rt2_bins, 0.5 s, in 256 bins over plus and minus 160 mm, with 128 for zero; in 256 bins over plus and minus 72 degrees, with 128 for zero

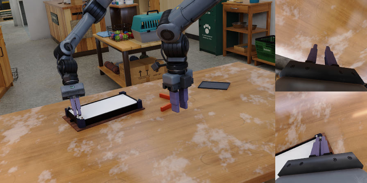R 508 -115 63, 15 57 -81, 97 -24 0, 6. L 284 288 152, 0 1 -100, -99 -12 0, 28. Base. Camera 886 1075 583, -46 -82 -35, -85 52 -10

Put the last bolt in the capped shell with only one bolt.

0 127 128 124 128 128 128 241 128 128 128 128 128 128 180 128 128 128
